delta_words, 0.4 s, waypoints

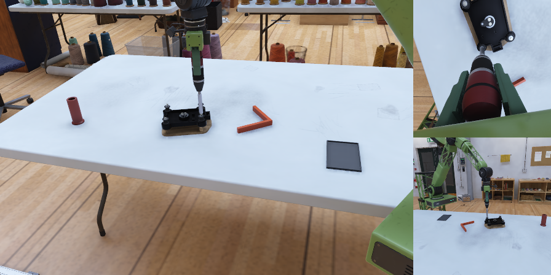R -57 434 1118, -2 100 -1, 5 1 100, 38. Base. Camera 653, -3 52 85, 100 7 0

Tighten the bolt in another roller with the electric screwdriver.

R left 1 down 6 near 1 tipaway 0 close 38
